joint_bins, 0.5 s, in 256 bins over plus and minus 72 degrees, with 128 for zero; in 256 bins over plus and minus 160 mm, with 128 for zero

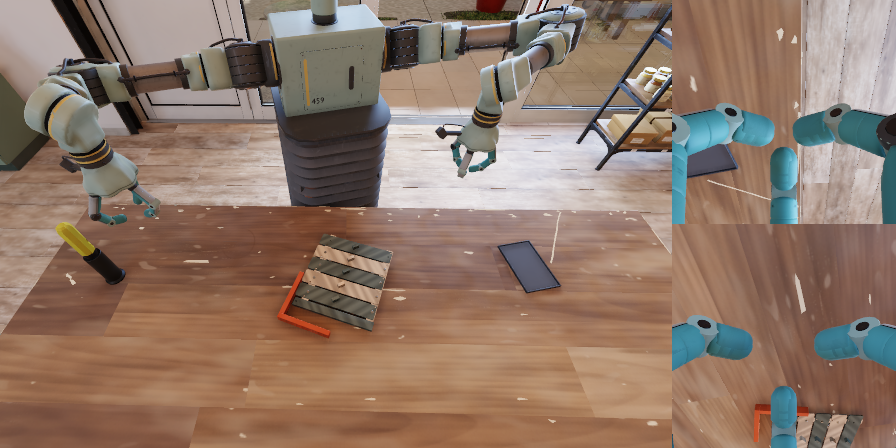R joints 119 84 -102 106 -130 132 33, 362 -499 227, 0 1 -100, -52 86 1, 44, tips 0 -30 133, 26 15 133, -26 15 133. L joints 116 63 -111 130 -112 101 -134, 367 292 176, 0 0 -100, -98 -22 0, 15, tips 0 15 133, 14 -8 133, -14 -8 133. Torso joints 300. Base. Camera 908 -188 748, -61 14 -78, 24 97 -1

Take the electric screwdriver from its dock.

142 126 121 86 103 147 26 115 128 120 136 133 131 134 123 131 134 128 128 128 128 128 128 128 27 128 128 128 128 128 128 128 128 128 128 128 128 128
